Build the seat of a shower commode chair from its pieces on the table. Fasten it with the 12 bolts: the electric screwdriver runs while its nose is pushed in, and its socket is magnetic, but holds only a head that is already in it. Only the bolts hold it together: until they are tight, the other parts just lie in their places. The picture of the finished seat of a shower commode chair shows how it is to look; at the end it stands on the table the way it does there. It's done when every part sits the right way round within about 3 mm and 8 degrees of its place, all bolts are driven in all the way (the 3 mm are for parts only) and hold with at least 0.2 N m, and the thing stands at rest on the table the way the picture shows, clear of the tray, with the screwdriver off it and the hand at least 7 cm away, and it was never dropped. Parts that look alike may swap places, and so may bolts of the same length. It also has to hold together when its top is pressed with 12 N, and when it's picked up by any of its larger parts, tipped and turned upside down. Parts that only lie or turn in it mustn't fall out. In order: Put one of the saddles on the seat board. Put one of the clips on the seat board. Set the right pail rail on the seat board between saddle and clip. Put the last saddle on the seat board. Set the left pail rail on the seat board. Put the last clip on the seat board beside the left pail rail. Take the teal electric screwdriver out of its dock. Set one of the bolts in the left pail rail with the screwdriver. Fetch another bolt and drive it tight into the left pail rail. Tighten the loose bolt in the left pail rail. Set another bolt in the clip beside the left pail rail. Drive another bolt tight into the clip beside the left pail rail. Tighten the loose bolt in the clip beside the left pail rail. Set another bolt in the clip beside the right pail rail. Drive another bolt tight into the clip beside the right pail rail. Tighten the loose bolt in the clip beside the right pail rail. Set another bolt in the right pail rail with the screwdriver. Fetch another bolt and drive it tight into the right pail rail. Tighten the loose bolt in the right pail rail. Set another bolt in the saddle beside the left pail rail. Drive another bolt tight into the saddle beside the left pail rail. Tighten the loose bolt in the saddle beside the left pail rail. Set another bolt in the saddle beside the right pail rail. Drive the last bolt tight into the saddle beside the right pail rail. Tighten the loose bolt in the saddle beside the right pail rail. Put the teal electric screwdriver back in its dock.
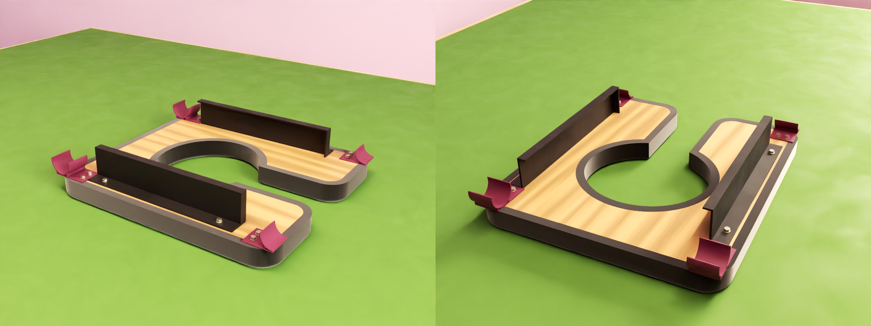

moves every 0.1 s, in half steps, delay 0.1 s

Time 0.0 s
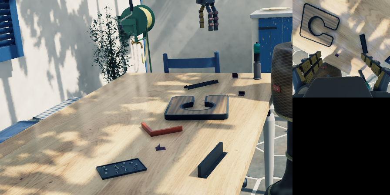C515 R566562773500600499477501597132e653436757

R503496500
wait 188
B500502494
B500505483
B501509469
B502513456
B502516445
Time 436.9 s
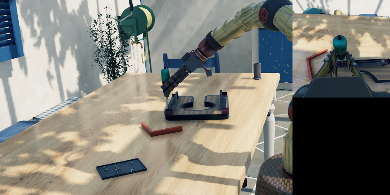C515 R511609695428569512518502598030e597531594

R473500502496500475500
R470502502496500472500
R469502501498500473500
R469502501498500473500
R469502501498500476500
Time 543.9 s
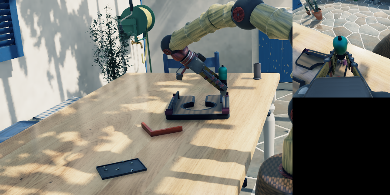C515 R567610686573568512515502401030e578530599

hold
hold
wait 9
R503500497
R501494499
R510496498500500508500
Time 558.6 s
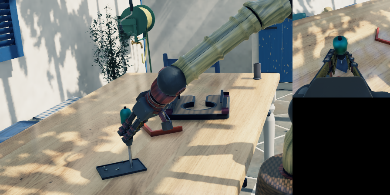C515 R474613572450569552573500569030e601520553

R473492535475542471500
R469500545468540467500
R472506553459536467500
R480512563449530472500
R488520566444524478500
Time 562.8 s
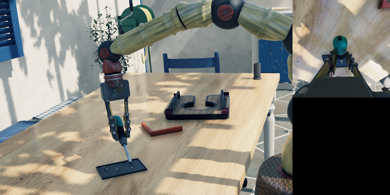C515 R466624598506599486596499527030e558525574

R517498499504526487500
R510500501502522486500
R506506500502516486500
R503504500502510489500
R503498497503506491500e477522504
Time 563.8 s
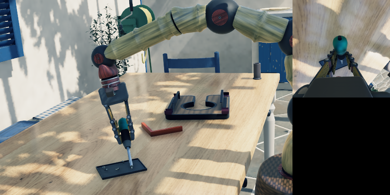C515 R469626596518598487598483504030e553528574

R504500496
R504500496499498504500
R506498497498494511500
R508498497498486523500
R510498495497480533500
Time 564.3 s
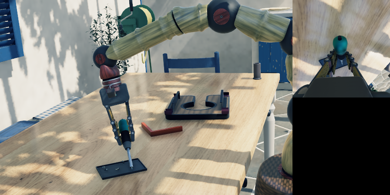C515 R470626595514598486599486506030e555527574

R508498494496476534500
R504498496496476534500
R503498497496476534500
R504498496497478530500
R504498496499484521500
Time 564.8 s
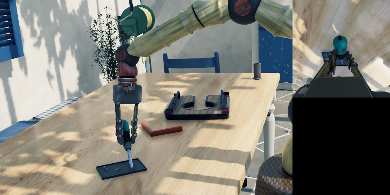C515 R470626593488597481595517526030e571522571

R503498494502496504500
R500498494505510483500
R497498492507518469500
R497496492509522464500
R501496493509522467500
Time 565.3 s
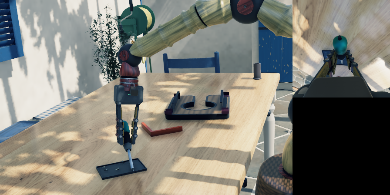C515 R470626591491598481596514526030e569522571

R503496494509520473500
R503496494506514481500
R503496494504506490500
R504496493
R504494493
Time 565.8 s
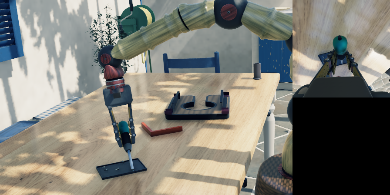C515 R470626590510599486599491512030e559525571

R504492496
R504490496
R504492493
R504492493
hold
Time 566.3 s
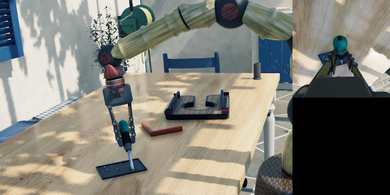C515 R470626589510599488599491512030e560524570

R501492501
R499488504
R495480509
R489476509
R480480506
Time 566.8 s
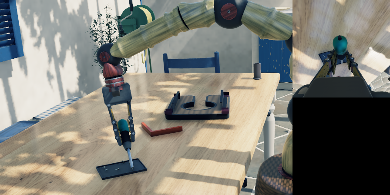C515 R470624590511598486599491512030e559524571

R482486502
hold
R500494500
hold
hold
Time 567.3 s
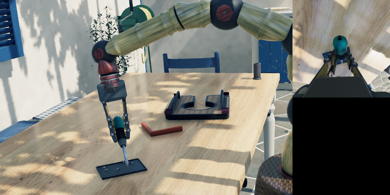C515 R466622590511598486599491512030e556525572

hold
hold
hold
hold
hold
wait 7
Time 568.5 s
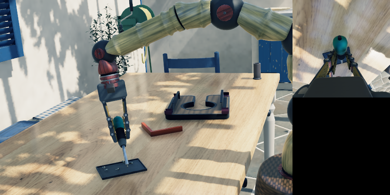C515 R466622590510599486599491512030e556525572

hold
hold
hold
hold
hold
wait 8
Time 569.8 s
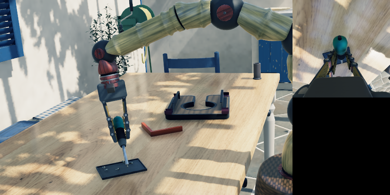C515 R466622590510598486599491512030e556525572

R503494503
R506488511497496503500
R512480522492490506500
R523472540488482510500
R533466555485476513500
R542464569485474516500
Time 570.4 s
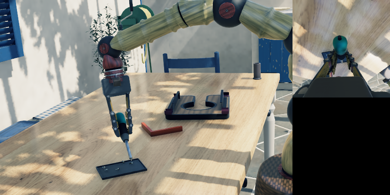C515 R470617598506598479597499524030e561523575

R549466579485472516500
R554472580488474519500e532500533
R555474579489476520500
R559474580492476520500
R564474581494476521500
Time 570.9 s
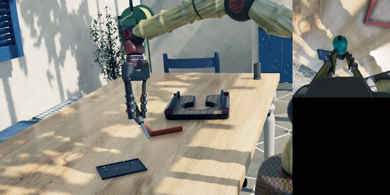C515 R484611618495595468587520545030e572520583

R565476580495478523500
R566474578498480523500
R566472576499480521500
R563472573501480523500
R563474570502480524500
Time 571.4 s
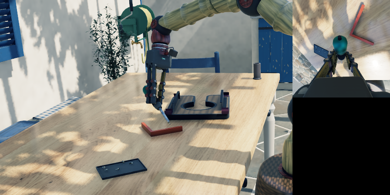C515 R499605637482591463572538558030e581519588

R568476571502482524500
R572474570505482524500e531508523
R572474570507482525500
R573476568509482525500
R573476568509482525500
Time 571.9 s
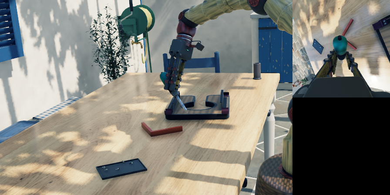C515 R517599657467587462550550571030e590519593

R573476568512484525500
R574474567515484525500
R577474561518484525500
R578476560519486526500
R580480555521486525500
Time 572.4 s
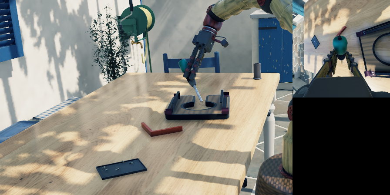C515 R537594675453582467527549583030e599519598

R580484552522486523500
R580486550526486525500e533516512
R581488545528486526500
R585494541533486526500
R583506537539486526500
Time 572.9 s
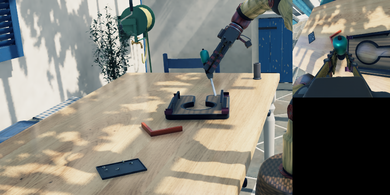C515 R558591689437575478505532595030e609522600

R573520524539486523500
R558530514535488519500
R535540503524492512500
R517542497514496505500
R504534496507500501500
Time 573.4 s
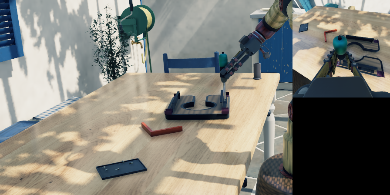C515 R574599694427567492492503600030e616525598

R501524499
R503512497500500500500
R503506497
hold
hold
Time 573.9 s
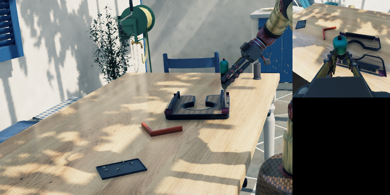C515 R574605694426567493492502600030e617527598

R500496497
hold
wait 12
R500496497
R498496496500500503500
R497498497
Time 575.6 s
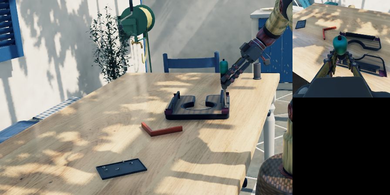C515 R574605693427567493492502600030e616527598

R497500497501500501500
R499500499
R500500497
hold
R501500496
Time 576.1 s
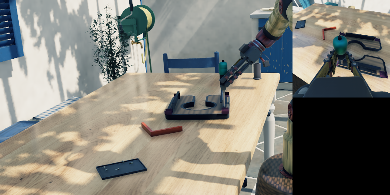C515 R573606693426567493492501600030e616528598

hold
R501498496
R501498499
hold
hold
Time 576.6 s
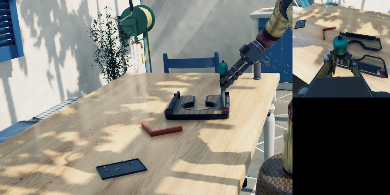C515 R573607693426567494492501600030e616528598

hold
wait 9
R503500497
hold
hold
R504498498
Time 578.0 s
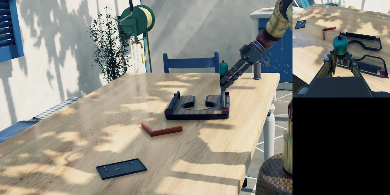C515 R573607693425566493492501600030e616528599

hold
hold
hold
hold
hold
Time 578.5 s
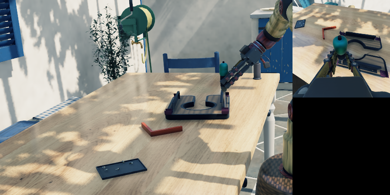C515 R573608694426567493492501600030e616528599

R500494497
hold
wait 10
R501496496
hold
hold
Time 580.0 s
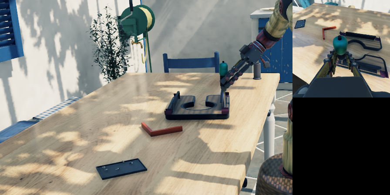C515 R573607693426567493492501600030e616528599

R503496497
R503498497
hold
R500498497
R500498497
hold
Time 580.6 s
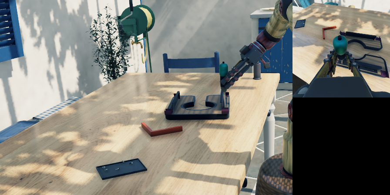C515 R573608693426567493492501600030e616528598

R501498499
R501500499
hold
R501496499
R500498497
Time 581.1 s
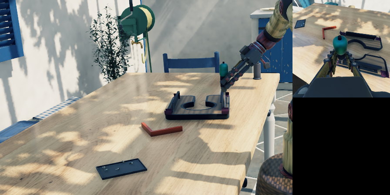C515 R573608693426567493492501600030e616528599

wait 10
R500500497
hold
hold
R498500496
hold
hold
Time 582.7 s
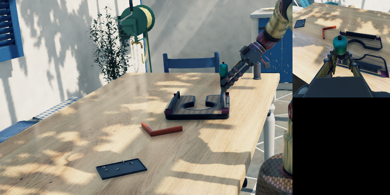C515 R573608693426567494492501600030e616528599

R500500494
R503500494
hold
R503498497
R501498499
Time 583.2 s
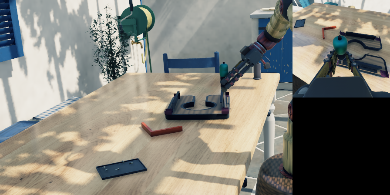C515 R573608693426566494492500600030e616528598

R500500500
hold
R499500499
R498500496
hold
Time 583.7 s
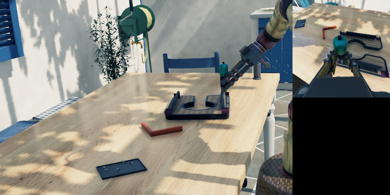C515 R573608693426567493492501600030e616528599

R501500496
hold
hold
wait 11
R503502497
R501504496
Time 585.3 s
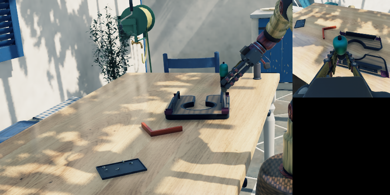C515 R573608693426567494492501600030e616528599

R501506496
hold
R500504497
R500504497
hold
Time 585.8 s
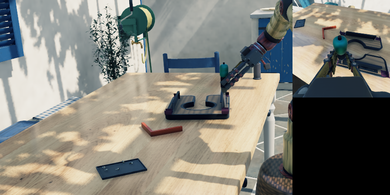C515 R573609693425566494492501600030e617528599

hold
hold
hold
hold
R500498497
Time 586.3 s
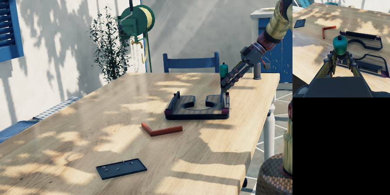C515 R573609693425566494492501600030e617528599

R501496499
R501496499
hold
hold
hold
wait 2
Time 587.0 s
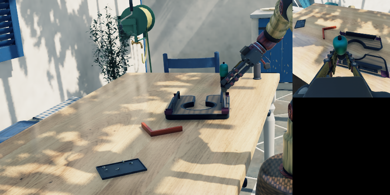C515 R573608693425566493492501600030e617528599

R501498501497500500500
R503498506490500502500
R503500514483500503500
R506502520475500504500
R507506525470500505500
R507506525470500505500
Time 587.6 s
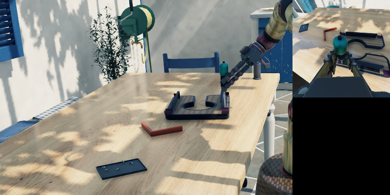C515 R574609697424563484491515598030e618533612

R507506525470502505500
R507506525470502505500
R505504521473502505500
R503498514482500502500
R503492506492500500500
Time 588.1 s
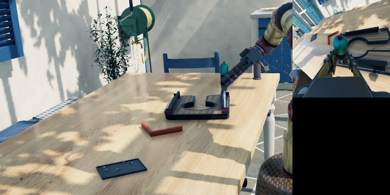C515 R575610704421553469490538592030e620541626

R501486499
R501486499
hold
hold
hold
